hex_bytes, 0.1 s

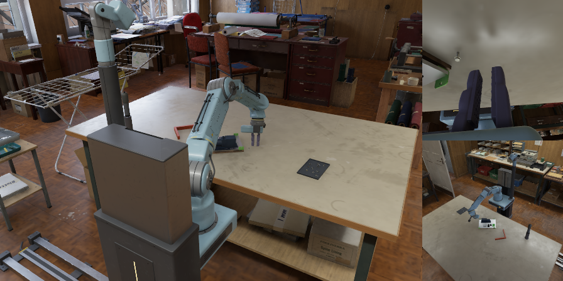R 206 741 1461, -4 95 -32, 98 -3 -21, 13. Base. Camera 1543, -1 44 90, 100 2 0

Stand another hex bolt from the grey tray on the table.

7978B38217ED8B5797D29800800800
